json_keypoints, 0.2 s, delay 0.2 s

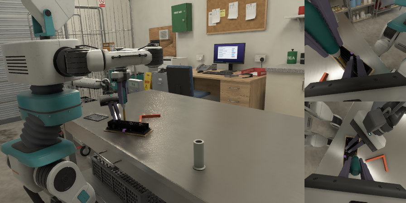R 418 -86 164, 0 1 -100, 98 18 0, 30. L 375 -66 68, -39 -67 -64, -86 50 0, 12. Base. Camera -490 -983 472, 77 59 -25, 59 -80 -6
{"right": {"points": [419.1, -86.5, 284.0, 393.8, -90.4, 164.1, 443.2, -81.3, 163.9]}, "left": {"points": [421.4, 13.7, 144.7, 361.4, -58.1, 68.0, 388.8, -74.2, 68.1]}, "base": [0.0, 0.0, 0.000]}

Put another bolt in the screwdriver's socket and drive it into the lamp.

{"right": {"points": [435.3, -67.2, 315.7, 419.8, -68.7, 196.3, 439.7, -70.4, 195.4]}, "left": {"points": [420.8, 14.1, 146.3, 360.8, -57.2, 69.1, 388.2, -73.2, 69.1]}}
